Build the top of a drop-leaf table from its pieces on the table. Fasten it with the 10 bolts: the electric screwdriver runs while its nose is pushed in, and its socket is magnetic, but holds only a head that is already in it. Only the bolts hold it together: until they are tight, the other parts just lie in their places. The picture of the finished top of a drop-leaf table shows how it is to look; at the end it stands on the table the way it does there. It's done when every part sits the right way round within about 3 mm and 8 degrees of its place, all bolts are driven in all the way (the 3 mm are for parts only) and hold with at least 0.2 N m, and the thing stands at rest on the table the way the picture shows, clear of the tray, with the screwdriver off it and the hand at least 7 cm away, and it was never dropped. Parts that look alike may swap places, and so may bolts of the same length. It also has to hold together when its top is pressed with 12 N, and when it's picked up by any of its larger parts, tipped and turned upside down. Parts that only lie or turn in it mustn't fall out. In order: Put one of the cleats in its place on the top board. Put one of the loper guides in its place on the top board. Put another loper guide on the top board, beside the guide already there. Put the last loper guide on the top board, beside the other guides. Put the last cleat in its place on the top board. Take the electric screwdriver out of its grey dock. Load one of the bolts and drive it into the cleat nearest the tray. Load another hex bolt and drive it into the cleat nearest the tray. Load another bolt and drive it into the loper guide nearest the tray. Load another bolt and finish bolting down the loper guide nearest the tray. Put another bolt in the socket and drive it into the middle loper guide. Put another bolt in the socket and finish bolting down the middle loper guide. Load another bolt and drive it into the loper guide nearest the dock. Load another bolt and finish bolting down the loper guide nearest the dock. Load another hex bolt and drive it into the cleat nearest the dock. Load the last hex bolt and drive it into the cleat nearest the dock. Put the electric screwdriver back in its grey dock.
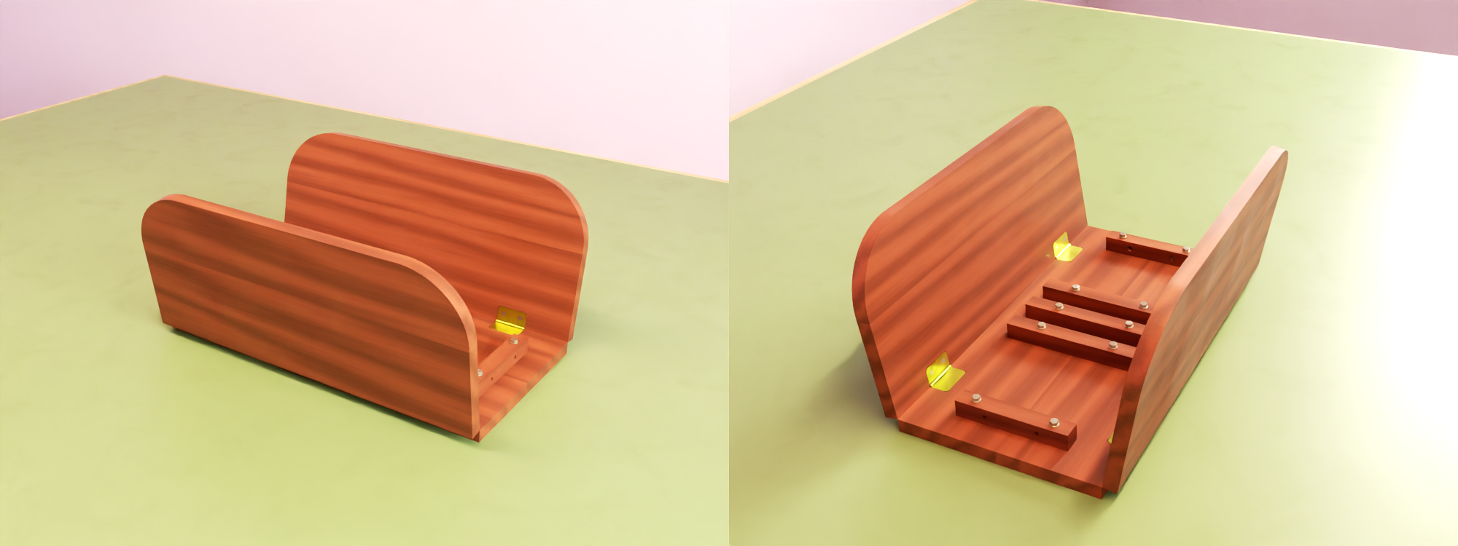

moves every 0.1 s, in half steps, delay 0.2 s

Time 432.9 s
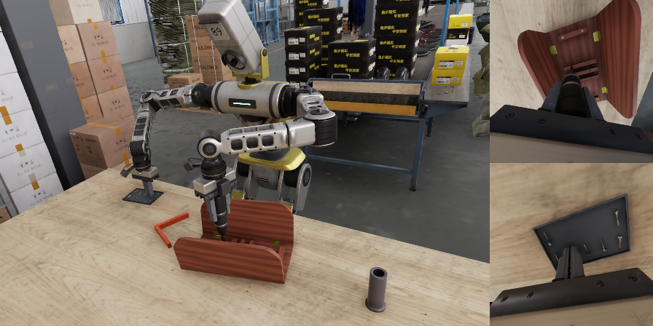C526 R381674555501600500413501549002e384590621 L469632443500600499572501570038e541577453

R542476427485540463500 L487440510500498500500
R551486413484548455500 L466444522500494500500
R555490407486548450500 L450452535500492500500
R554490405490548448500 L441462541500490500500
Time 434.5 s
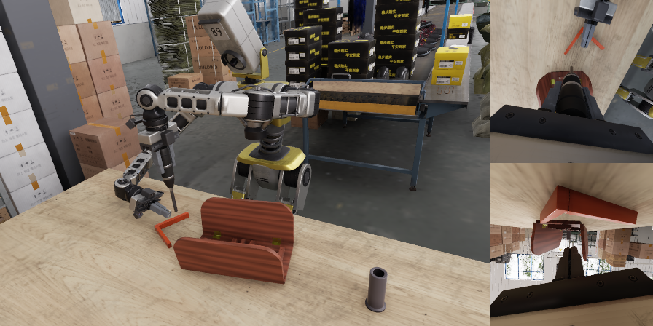C526 R420656485583524450544524586002e394629580 L429605471501600500552500585038e500563470

R517494472505502476500
R506496489503502490500
hold
R500500500
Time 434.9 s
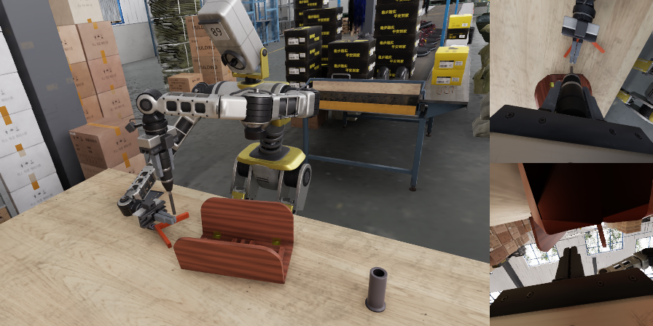C526 R426654473586501448552501586002e401633567 L429608472499600500552500586038e500564470

hold
hold
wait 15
R502500499500500500509
R509496496
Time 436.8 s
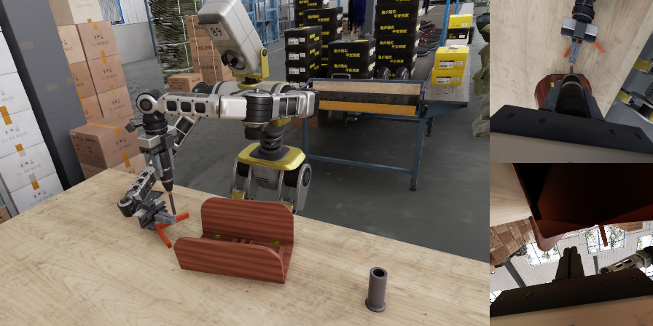C526 R426653473585500448552500585002e402634567 L429608472500600500552500586038e500564470

R515492494
R513490495
R507490497
R504490498
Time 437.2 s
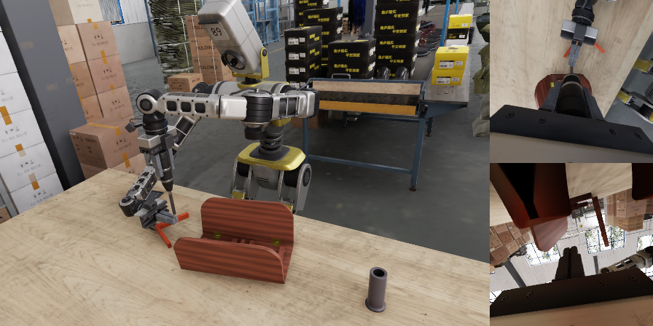C526 R429652472585500448552500585002e402634567 L429608472500600500552500586038e500564470

R500490500
R500490500
R500488500
R500480500
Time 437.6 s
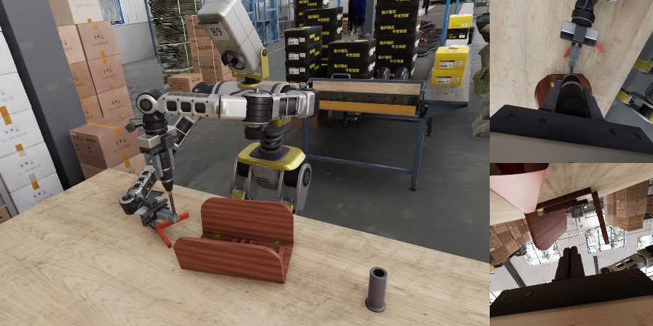C526 R429650471585500448552500585002e401634568 L429608472500600500552500586038e500564470

R497476499
hold
hold
hold
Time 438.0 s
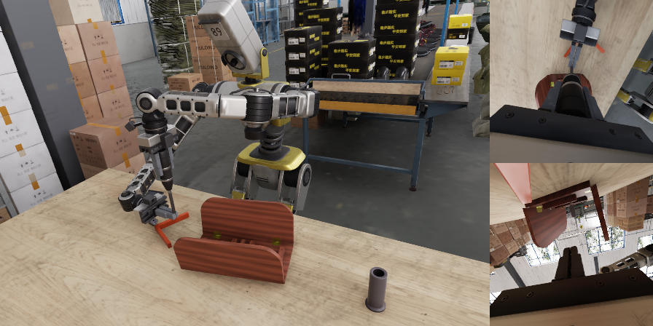C526 R429647471585502448552500585003e400633568 L428607472499600500552501586038e500564470

R502494499
R500502500 L500506500501500497500
R501508502
R501506502
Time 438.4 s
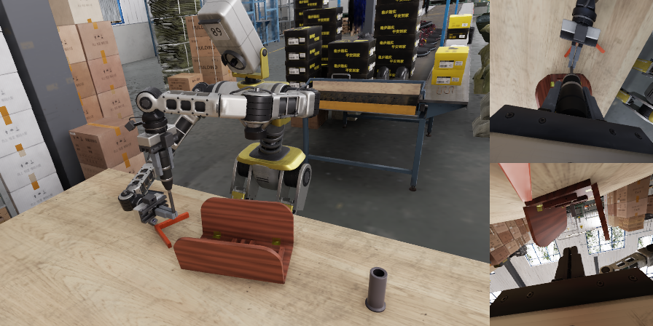C526 R429647471585501448552500585003e400633568 L428607472499600500551501586038e500564470

hold
hold
R500500500
hold
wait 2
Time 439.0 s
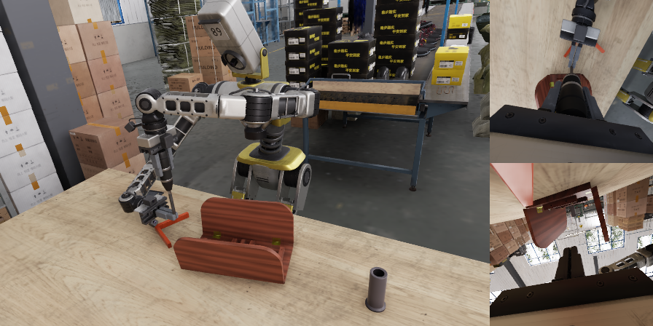C526 R429648471585500448552500585002e401633568 L428608472500600500552500586038e500564470

hold
hold
hold
R500498500499500498500
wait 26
R500500500500500500514
R500500500500500500511
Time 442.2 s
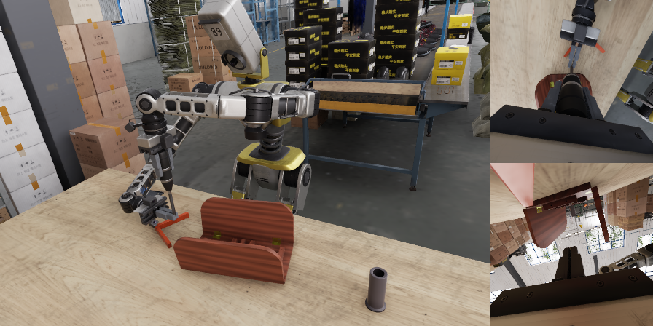C526 R429648471585500448552500585002e401633568 L428608472500600500552500586038e500564470

hold
hold
hold
hold
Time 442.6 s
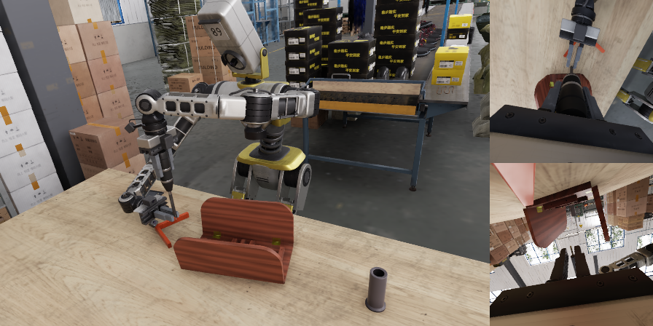C526 R429648471585500448552500585013e401633568 L428609472500600500552500586038e500564470

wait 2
R490500508 L500486500
R470500521 L500466500
R450504537497500510500 L516462496500496500500
R440508554493498525500 L541474490500488500500
R440514570489496543500 L565496480500480500500
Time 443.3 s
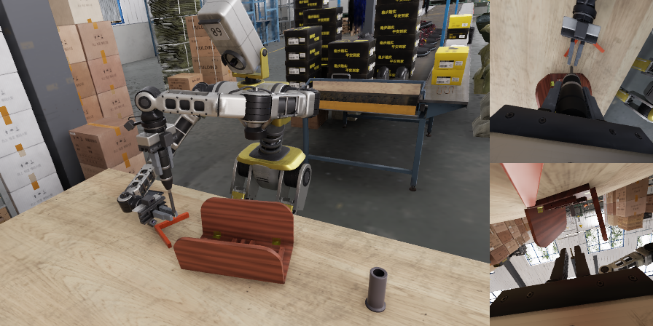C526 R426649473585500448552500585013e400633569 L428605471500600500551500586038e499563471

R442522580487492559500e453456575 L580516474500474500500
R442526586486488566500 L586528472500472500500
R441526589486484566500 L586530474502472499500e588510462
R441526589488478565500 L586532474502472499500
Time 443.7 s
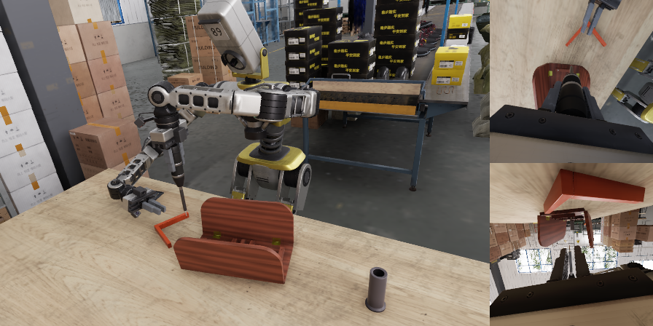C526 R413652488583522450546521586013e391626582 L441604468500600499539501592038e512562463

R441524589490474567500 L586532474500472500500
R439524589494470565500 L588532473500472500500
R438522592495466562500 L587530476502472499500
R438522592498462559500 L568532481502478499500
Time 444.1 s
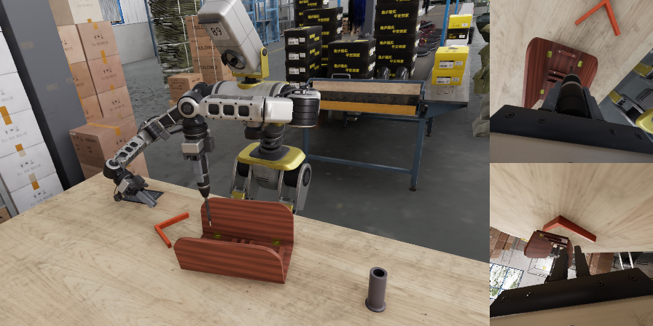C526 R400657507570558458515546587013e385615598 L460612462499600500519500598038e532565456

R437522590502460558500 L539534489499488498500
R437522590505458556500 L516528496499496498500
R436518593507456555500 L504512500500498500500
R436516593510454552500
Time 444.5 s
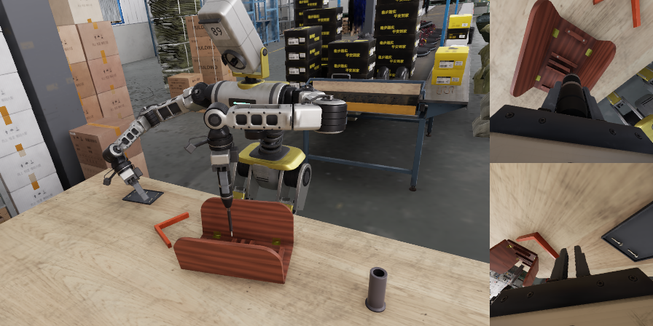C526 R386662527546584472469544584013e383603610 L475620458499600500503500600038e547570454

R435516591516452550500
R443514579517458541500
R458510560515468531500
R473506539510480520500
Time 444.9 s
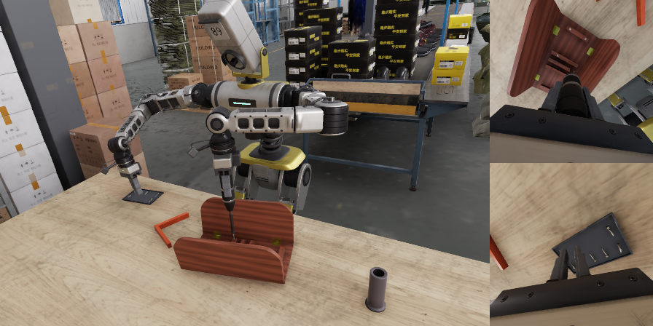C526 R371666547515598491428517568013e383591619 L475622458499600500502500600038e547571454

hold
hold
hold
hold
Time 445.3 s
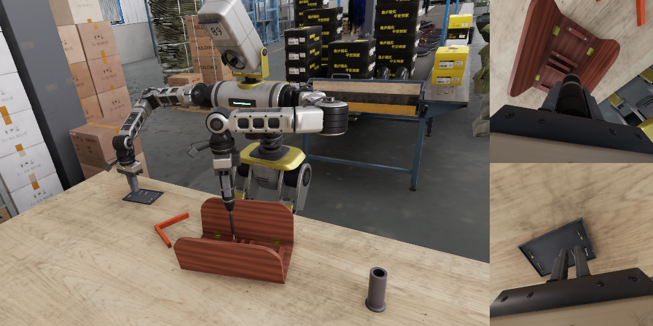C526 R365668557500600499417500555013e384587622 L475622457499600500502500600038e547571454

R500500500
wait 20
L494506500
L489514500
L492516501
L496512502
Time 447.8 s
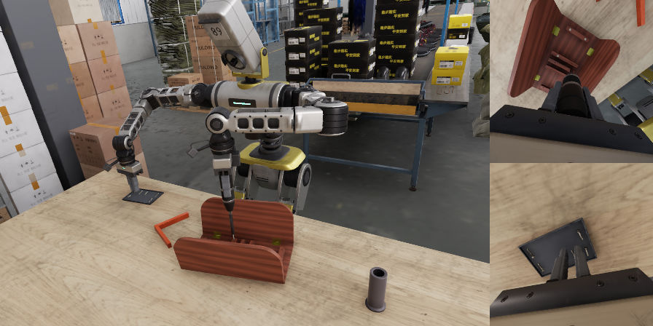C526 R365668557500600499417501556013e384587622 L475622457499600500502500600038e547571454

L498506501
hold
L500498500
hold
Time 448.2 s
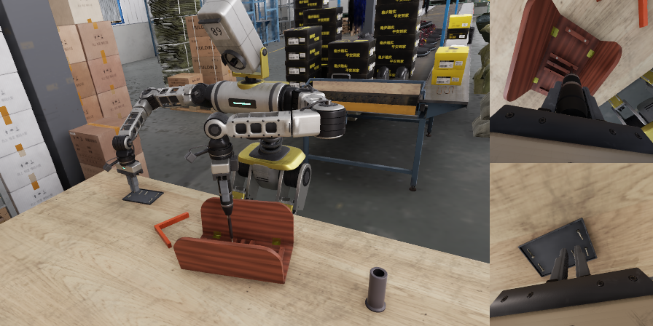C526 R365668556500600499417501556013e384587622 L473625458499600500502500600038e546572454

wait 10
L500500500
L500504500
L500506500
hold
L500506500
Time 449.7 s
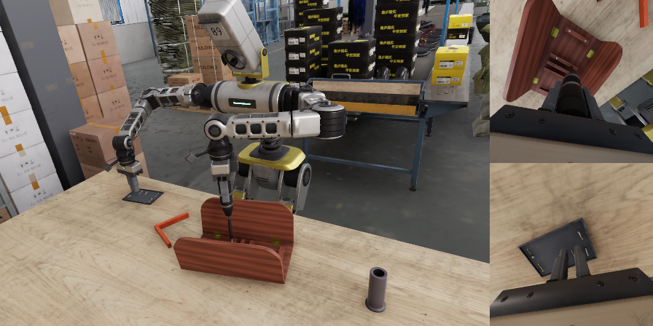C526 R365668557500600499417501556013e384587622 L473626458499600500502500600038e546573454

L498506501
L498508501
L500508500
L500506500
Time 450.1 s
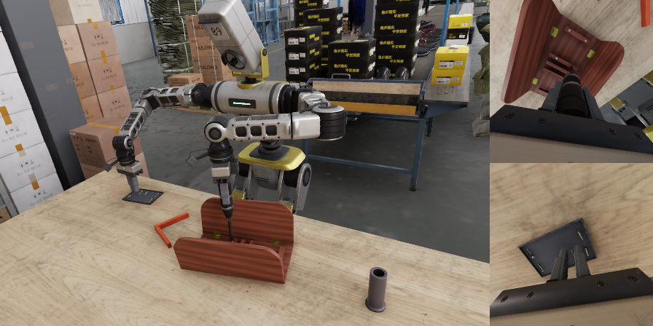C526 R365668557500600499417501556013e384587622 L473628458500600500502500600038e546574454

L500502500
hold
hold
hold
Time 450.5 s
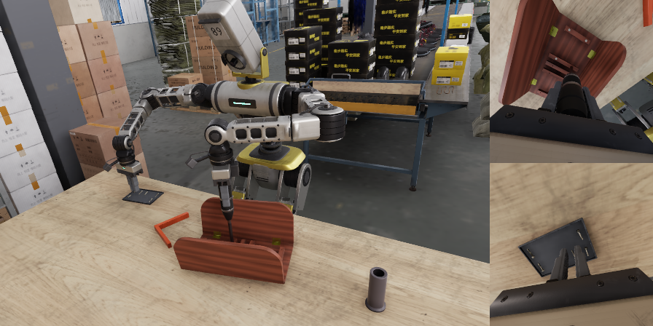C526 R365668557500600499417501556013e384587622 L473630458500600500502500600038e545574454

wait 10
L501504502
L501506502
L501510502
hold
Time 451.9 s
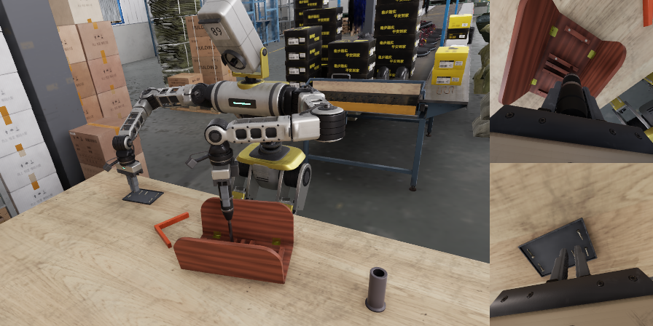C526 R365668557500600499417501556013e384587622 L473630458500600500502500600038e546575453

L503508501
L503508501
hold
hold
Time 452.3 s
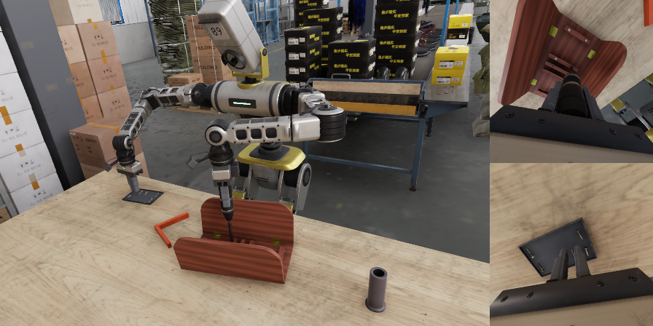C526 R365668557500600499417501556013e384587622 L473630458499600500502500600038e546575453

hold
hold
Le499516498
L501508502
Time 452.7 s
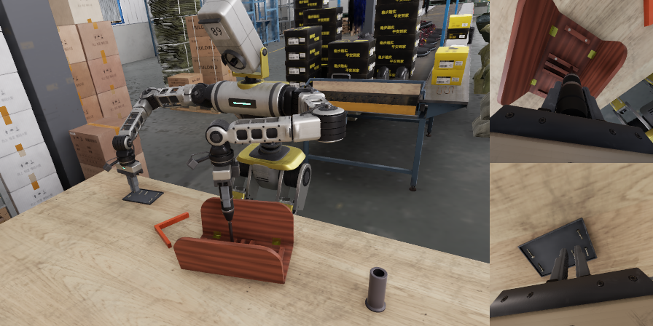C526 R365668557500600499417501556013e384587622 L474630458499600500502500600038e546575453

L501510502
L500510500
L500510500
hold
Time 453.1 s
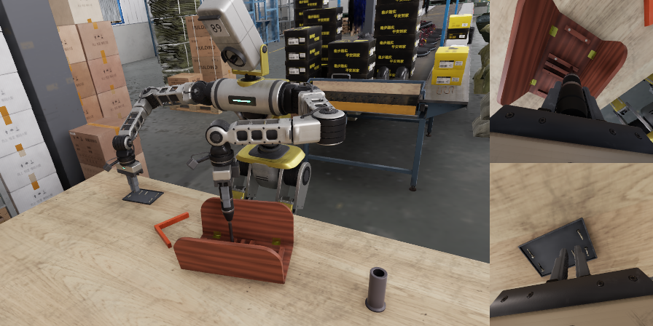C526 R365668557500600499417501555013e384586621 L474631458499600499502501600038e546577453

hold
hold
L501510502
hold
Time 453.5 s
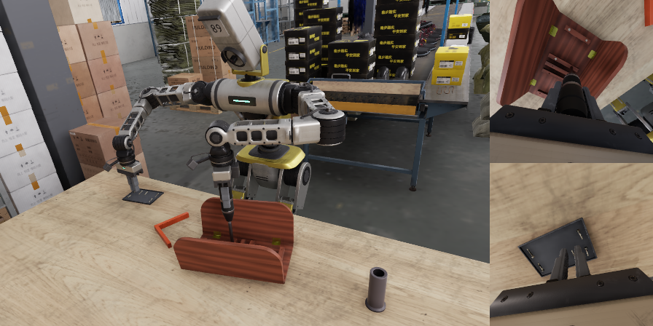C526 R365668557500600499417501556013e384586621 L473631458499600500502500600038e546577453

hold
hold
hold
L503510501
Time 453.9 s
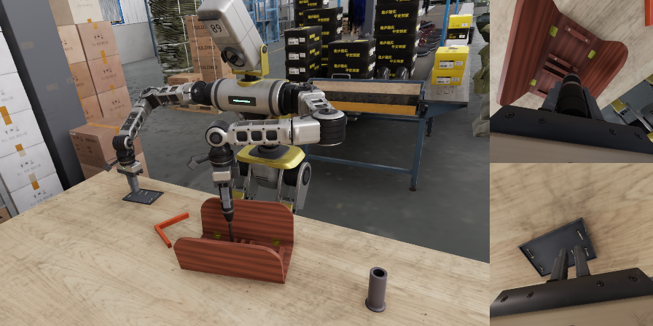C526 R365668557500600499417501556013e384586621 L473631458499600499502501600038e546577453

hold
hold
L500510500
hold
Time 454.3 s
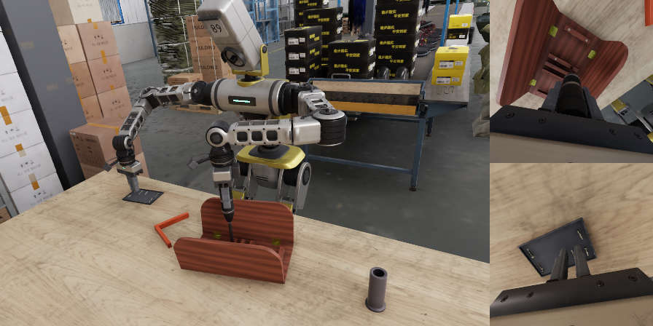C526 R365668557500600499417501556013e384586621 L474631458499600499502501600038e546577453

hold
hold
L501510502
hold
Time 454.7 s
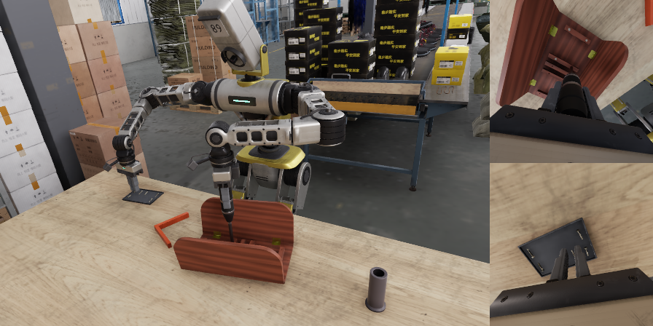C526 R365668557500600499417501556013e384586621 L473631458499600500502500600038e546577453

hold
hold
L503510501
hold
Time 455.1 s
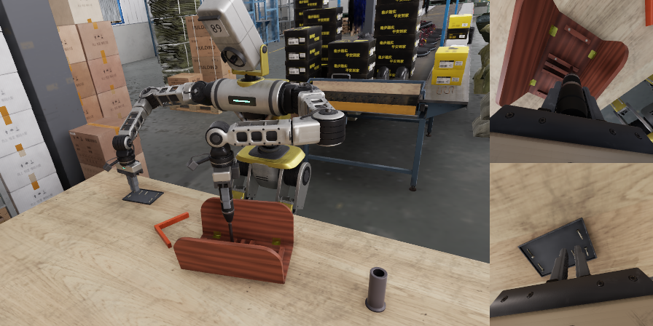C526 R365668557500600499417501556013e384586621 L473632458499600500502500600038e546577453

hold
L500510500
hold
L501510502
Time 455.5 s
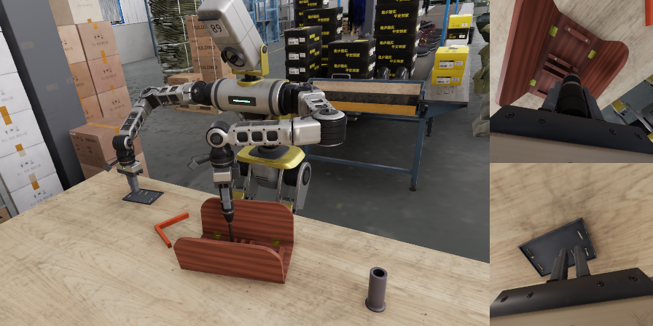C526 R365668557500600499417501556013e384586621 L474632458499600500502500600038e546577453

hold
hold
hold
hold
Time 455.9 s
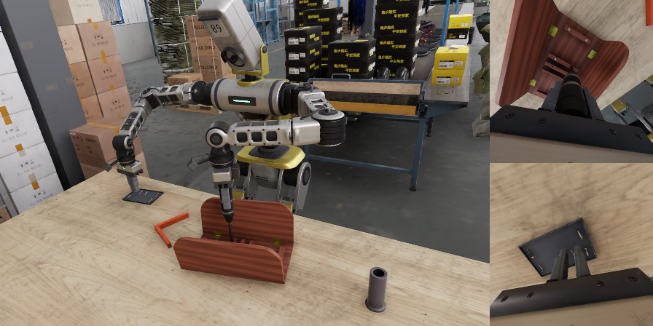C526 R365668557500600499417501556013e384586621 L473632458499600499502501600038e546577453

L501510502
hold
hold
L502510499
